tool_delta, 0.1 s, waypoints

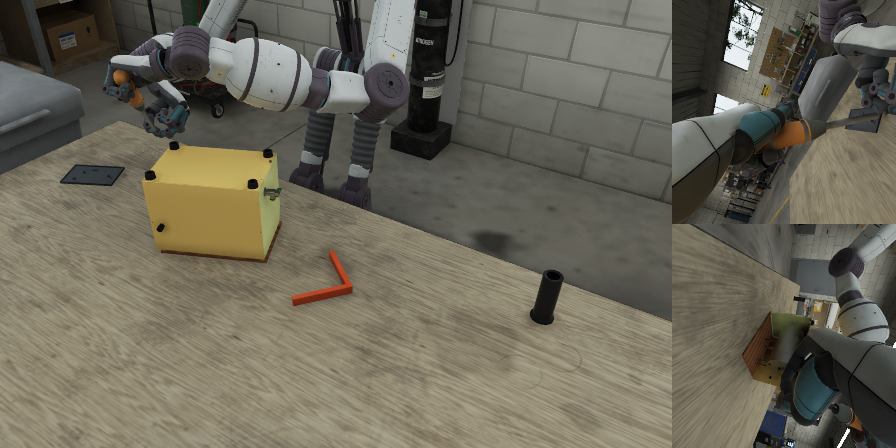R -456 688 1342, -28 46 -84, 95 1 -31, 0, tips 25 50 133, 28 65 135, 9 56 79. L -507 555 1209, -60 75 -27, 72 36 -59, 0, tips 85 -118 98, 31 -39 88, 7 -40 74. Base. Camera 856, 0 58 81, 100 0 0

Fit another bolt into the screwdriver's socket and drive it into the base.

R498498499479492498500t500507496i501497499m500500501 L500500498500501500500t499500501i500499494m500494496 B500500500
